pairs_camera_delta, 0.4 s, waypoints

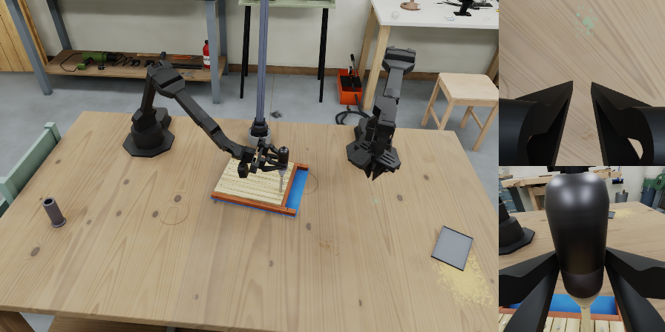R 113 -11 1266, 95 30 1, -20 65 -73, 36. L 399 35 1244, 0 76 65, 62 51 -60, 17. Camera 1005, 0 -75 -66

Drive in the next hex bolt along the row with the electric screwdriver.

R: position x=+0 y=+0 z=+0 rotation rx=+0.4 ry=+0.2 rz=+0.1 grip=-4 | L: position x=+0 y=+1 z=+1 rotation rx=+0.1 ry=+0.1 rz=+0.0 grip=-1
